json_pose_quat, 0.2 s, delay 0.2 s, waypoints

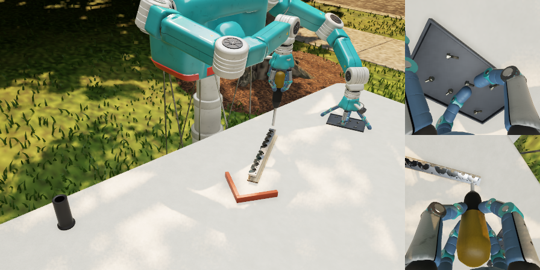R 316 54 221, 0 1 -100, 6 100 0, 26, tips 0 -19 123, 20 0 122, 0 21 123, -19 0 123. L 442 376 2, 0 0 -100, 25 -97 0, 10, tips 0 12 111, 97 0 108, 0 -11 111, -96 0 108. Base. Camera 1002 -911 734, -64 56 -53, 66 75 0
{"right": {"position": [0.316, 0.054, 0.221], "rotation": [0.002, -0.031, -1.000, -0.002], "gripper": 0.026, "thumb": [0.000, -0.019, 0.123], "index": [0.020, 0.000, 0.122], "middle": [0.000, 0.021, 0.123], "ring": [-0.019, 0.000, 0.123]}, "left": {"position": [0.442, 0.376, 0.002], "rotation": [0.001, 0.992, 0.126, -0.001], "gripper": 0.010, "thumb": [0.000, 0.012, 0.111], "index": [0.097, 0.000, 0.108], "middle": [0.000, -0.011, 0.111], "ring": [-0.096, 0.000, 0.108]}, "base": [0.000, 0.000, 0.000]}

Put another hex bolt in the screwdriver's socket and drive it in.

{"right": {"position": [0.316, 0.054, 0.222], "rotation": [0.001, -0.026, -1.000, -0.003], "gripper": 0.012, "thumb": [0.000, 0.006, 0.108], "index": [-0.012, 0.001, 0.101], "middle": [-0.002, -0.014, 0.098], "ring": [0.015, 0.001, 0.099]}, "left": {"position": [0.442, 0.377, 0.001], "rotation": [0.001, 0.991, 0.131, 0.000], "gripper": 0.000, "thumb": [0.000, 0.004, 0.111], "index": [0.097, 0.000, 0.107], "middle": [0.000, -0.004, 0.111], "ring": [-0.096, 0.000, 0.109]}}
